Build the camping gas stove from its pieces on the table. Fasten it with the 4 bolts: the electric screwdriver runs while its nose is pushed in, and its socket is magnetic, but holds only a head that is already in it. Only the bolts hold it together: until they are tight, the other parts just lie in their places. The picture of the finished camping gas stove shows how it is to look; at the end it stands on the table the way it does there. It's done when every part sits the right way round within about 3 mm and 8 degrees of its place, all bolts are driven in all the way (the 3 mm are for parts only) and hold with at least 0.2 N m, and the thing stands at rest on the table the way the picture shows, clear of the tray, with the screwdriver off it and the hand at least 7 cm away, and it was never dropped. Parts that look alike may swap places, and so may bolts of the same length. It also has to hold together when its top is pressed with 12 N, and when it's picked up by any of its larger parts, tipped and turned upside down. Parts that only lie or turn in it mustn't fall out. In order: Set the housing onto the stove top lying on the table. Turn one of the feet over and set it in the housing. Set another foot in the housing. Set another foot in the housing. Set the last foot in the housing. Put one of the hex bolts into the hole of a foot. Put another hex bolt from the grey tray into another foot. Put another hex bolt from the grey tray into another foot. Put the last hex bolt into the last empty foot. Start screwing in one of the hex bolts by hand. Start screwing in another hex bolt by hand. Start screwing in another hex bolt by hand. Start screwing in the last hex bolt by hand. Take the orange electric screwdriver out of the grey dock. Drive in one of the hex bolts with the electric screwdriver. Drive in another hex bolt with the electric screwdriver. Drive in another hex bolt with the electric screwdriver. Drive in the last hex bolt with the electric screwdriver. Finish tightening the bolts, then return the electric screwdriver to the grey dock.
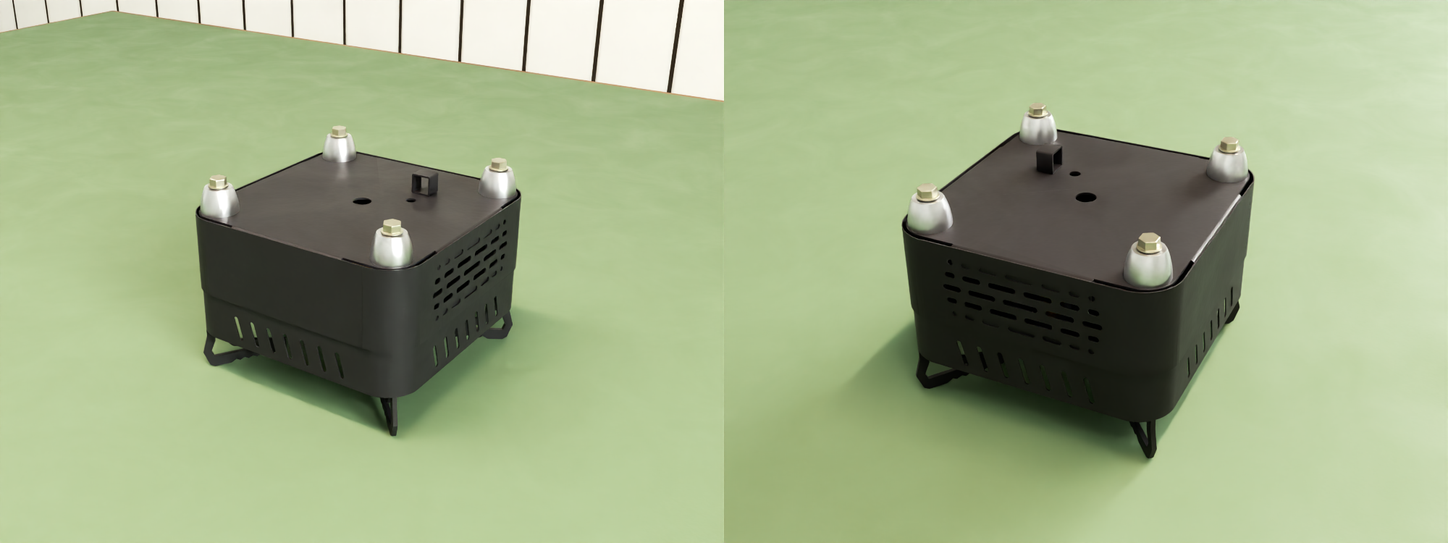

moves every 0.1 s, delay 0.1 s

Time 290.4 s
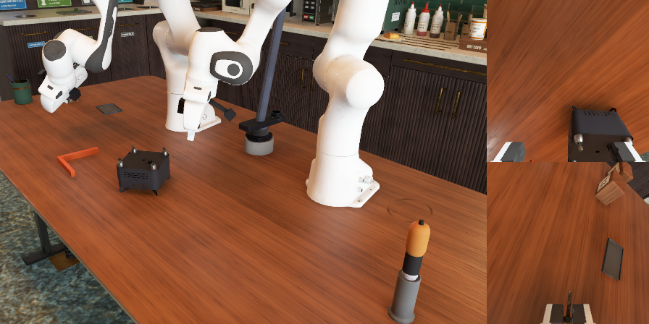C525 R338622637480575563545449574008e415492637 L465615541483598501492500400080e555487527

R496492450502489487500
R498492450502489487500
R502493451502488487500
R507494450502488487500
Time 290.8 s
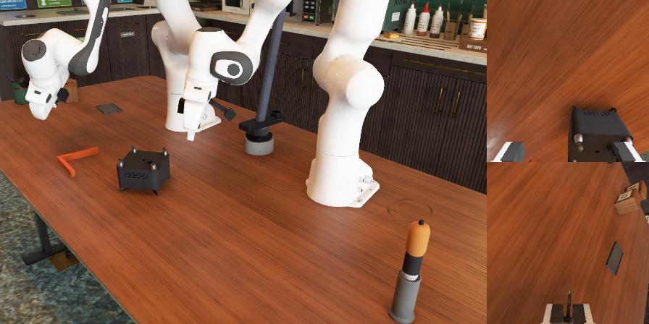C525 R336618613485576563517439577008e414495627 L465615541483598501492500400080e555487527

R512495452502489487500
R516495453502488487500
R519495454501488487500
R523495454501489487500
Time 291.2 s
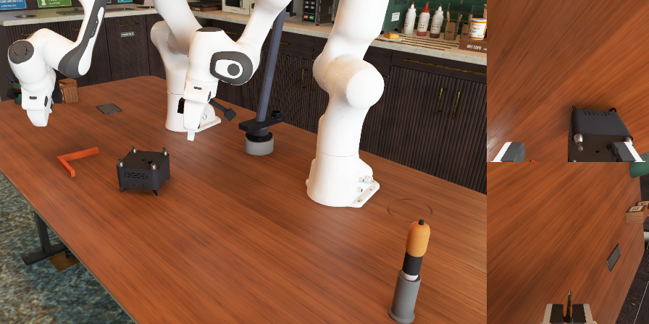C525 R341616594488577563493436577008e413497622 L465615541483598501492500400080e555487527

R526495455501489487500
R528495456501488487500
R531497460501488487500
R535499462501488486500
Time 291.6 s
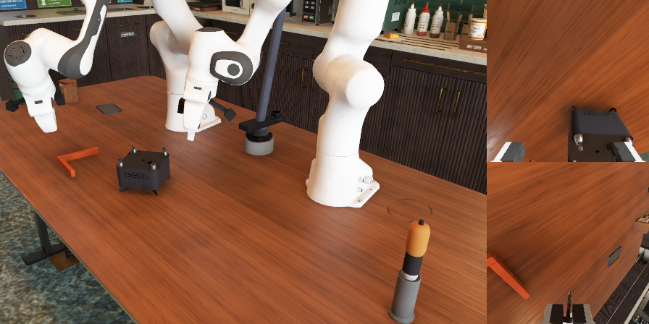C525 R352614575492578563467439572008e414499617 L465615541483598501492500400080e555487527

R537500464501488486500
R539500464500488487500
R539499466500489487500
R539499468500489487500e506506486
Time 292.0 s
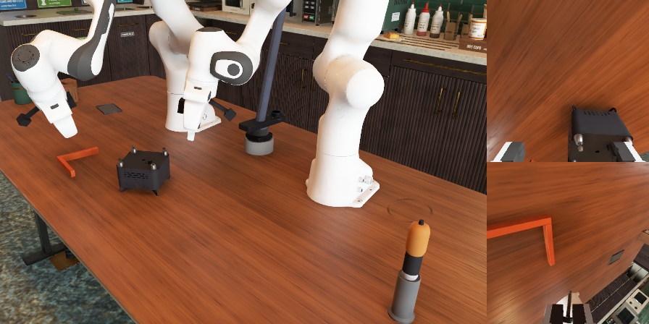C525 R370613557497578562440449561008e417502610 L465615541483598501492500400080e555487527

R539499469500488487500
R539500471500488486500
R539500473499488486500
R540500473499488487500
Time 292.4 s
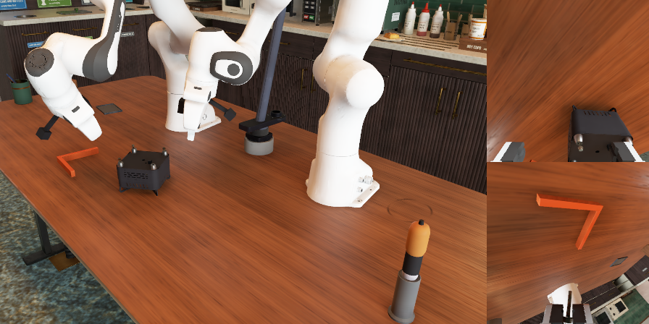C525 R387613544501578562421463548008e419505605 L465615541483598501492500400080e555487527

R541500473499488487500
R541501474499489487500
R543501473499489487500
R545502471499488487500
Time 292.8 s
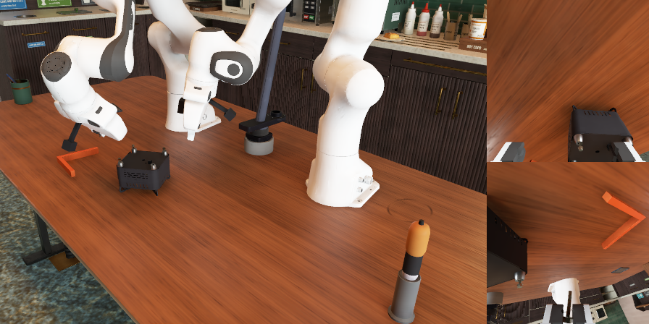C525 R405613532506579561408481533008e420509599 L465615541483598501492500400080e555487527

R545502471498488487500
R544501473498489487500
R544501473499490488500e508517481
R544503474499492491500
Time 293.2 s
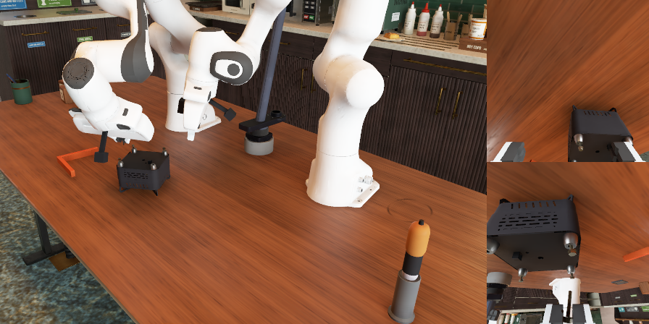C525 R424614520510579561401500516008e423516592 L465615541483598501492500400080e555487527

R539506478499494494500
R530509484499497496500
R516513494500499498500
R506516502
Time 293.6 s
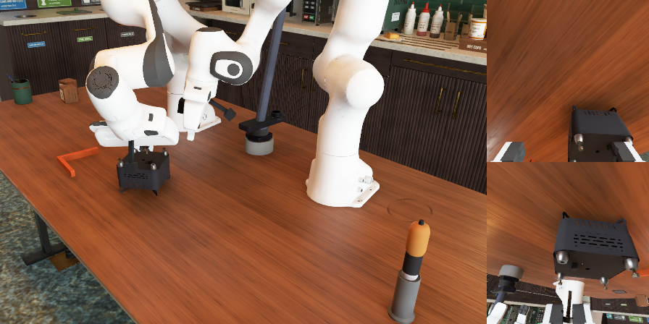C525 R440617512512578561401509508008e426522586 L465615541483598501492500400080e555487527

R500515505
R500511503
R500504501499500500500
hold
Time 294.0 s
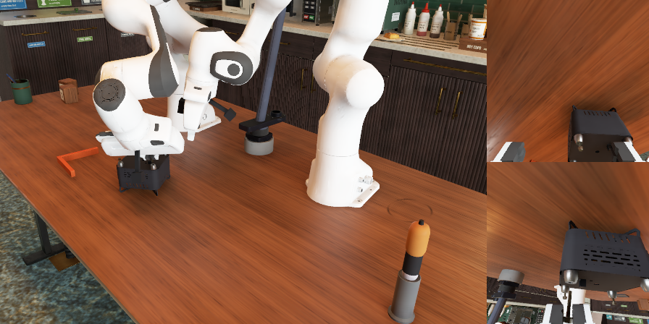C525 R440622513512578561401509508008e425523585 L465615541483598501492500400080e555487527

hold
hold
R499500500500500499500
hold
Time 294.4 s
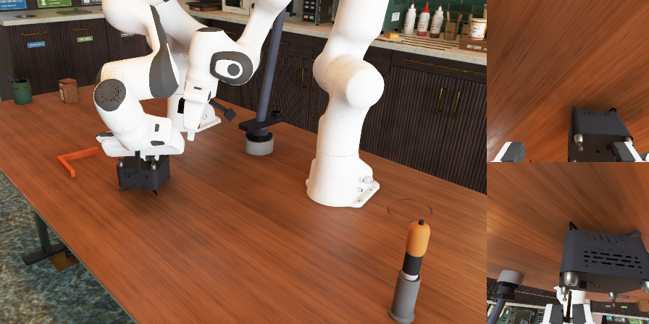C525 R440622513512578561401509508008e425523585 L465615541483598501492500400080e555487527

hold
hold
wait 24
R500502499
R500503500
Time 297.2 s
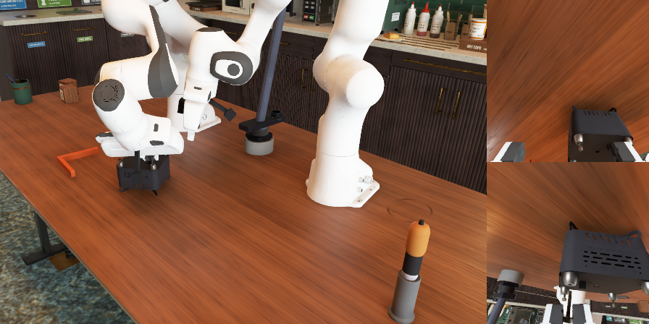C525 R440622513513578561401510508008e425523585 L465615541483598501492500400080e555487527

R501503500
R500502500
R500502500
R500503500
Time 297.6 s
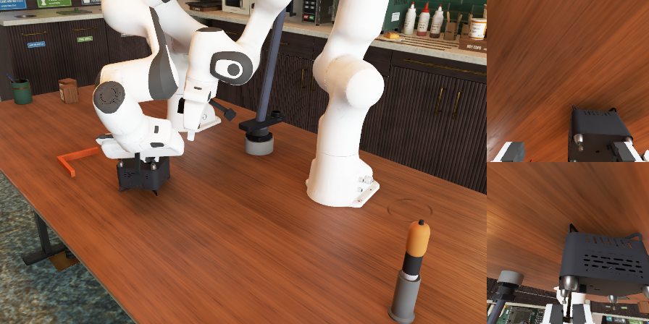C525 R440623513513578561401510508008e425523585 L465615541483598501492500400080e555487527

R500503500
R500503500
hold
hold
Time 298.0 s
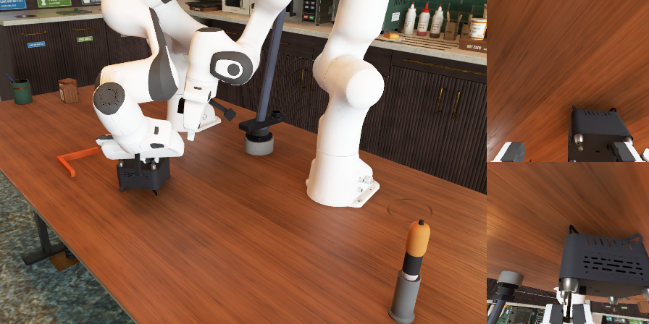C525 R440624513513578561401510508008e425524585 L465615541483598501492500400080e555487527

R500502501
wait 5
R500503501
hold
hold
R500502501
hold
hold
R500503500
hold
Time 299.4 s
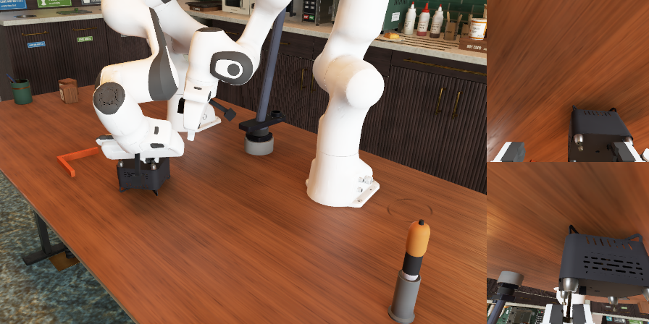C525 R440624513513578561401510508008e425524585 L465615541483598501492500400080e555487527

hold
R500502501
hold
hold
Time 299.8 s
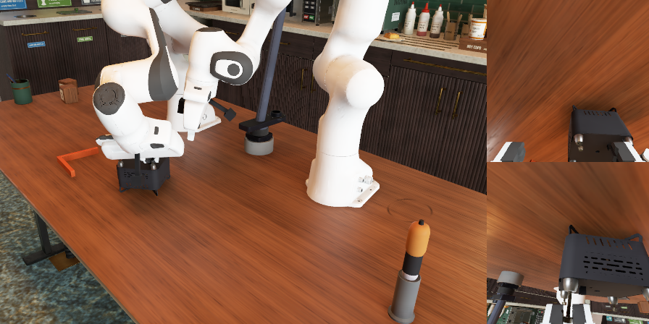C525 R440624513513578561401510508008e425524585 L465615541483598501492500400080e555487527

R500503501
hold
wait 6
Re473511502
hold
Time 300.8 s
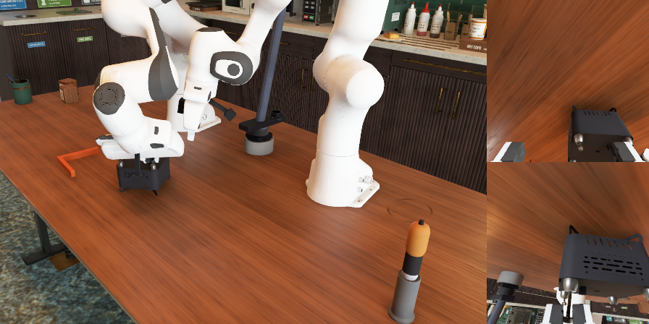C525 R440624513513578561401510508008e425524585 L465615541483598501492500400080e555487527

R498501500
R502495499
R497496500
R499495500
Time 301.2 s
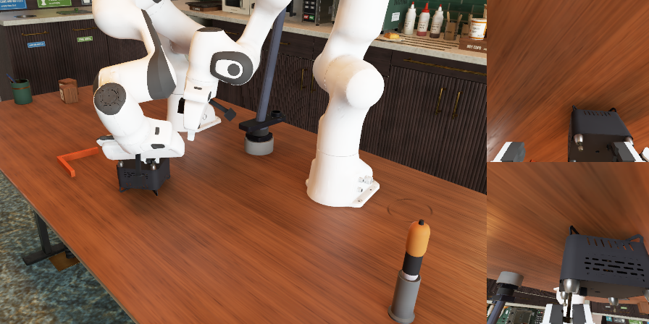C525 R440624513512578561401510508008e418526585 L465615541483598501492500400080e555487527

R501496500
R500498500
hold
hold
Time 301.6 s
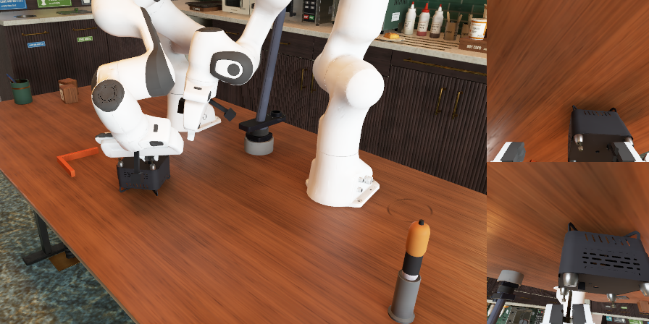C525 R440623513513578561401510508008e418526586 L465615541483598501492500400080e555487527

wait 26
R500500500500500499500
R500501500501501498500
R500501499501501497500
R501501499
R500501499500500499500
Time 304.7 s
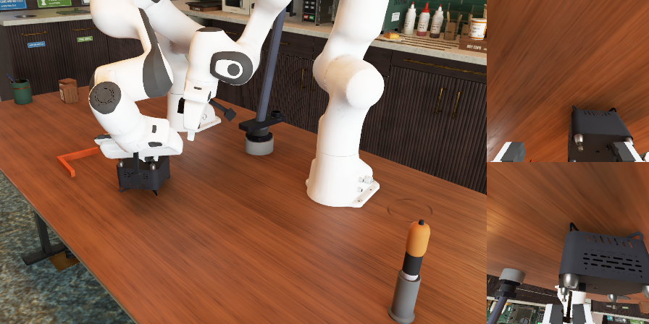C525 R440623513515577562401513509008e417526585 L465615541483598501492500400080e555487527

R500501500
hold
hold
hold
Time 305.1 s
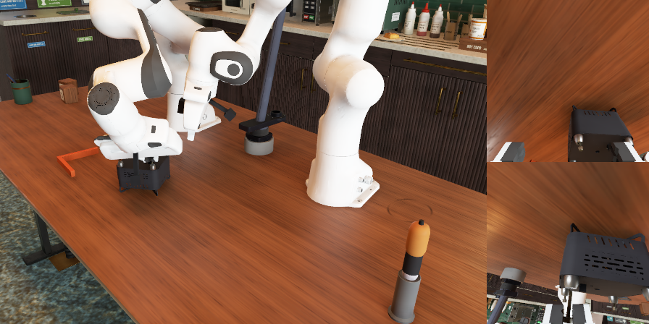C525 R440623513516577562401513509008e417527585 L465615541483598501492500400080e555487527

hold
hold
hold
hold
hold
hold
R501500501
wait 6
